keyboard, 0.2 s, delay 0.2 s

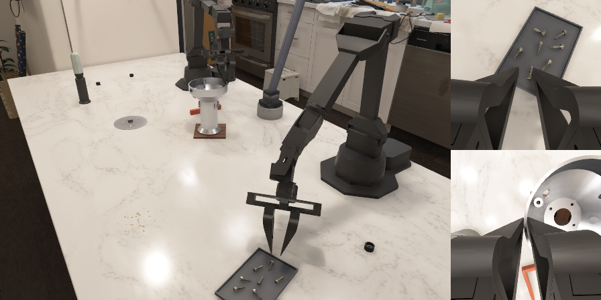R 3 382 1139, 5 96 -27, -97 -2 -24, 4. L 104 523 518, -17 76 -63, -97 0 26, 17. Camera 565, 0 49 87, 100 0 0

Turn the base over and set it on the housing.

R> z15
